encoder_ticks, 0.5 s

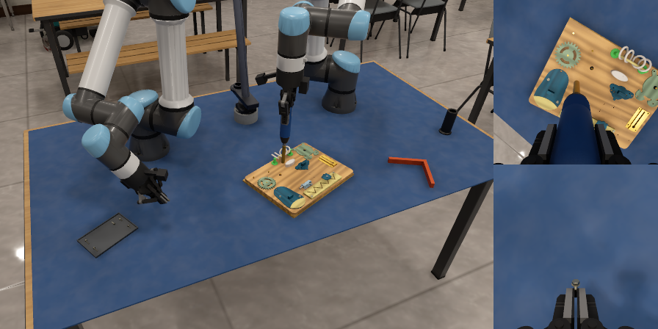R joints -44 -4 137 113 68 78, 415 -458 76, 4 48 -88, 81 -53 -25, 2. L joints 39 15 81 96 90 87, 445 -62 291, 0 1 -100, -74 67 1, 32. Camera 1337 -579 925, -71 31 -63, 40 92 1
1542,2007,3602,3338,2823,2938,2,2491,2223,2965,3138,3075,3038,32

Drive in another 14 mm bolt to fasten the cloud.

1561,2054,3595,3203,2720,2716,0,2554,2262,2894,3109,3073,2857,0
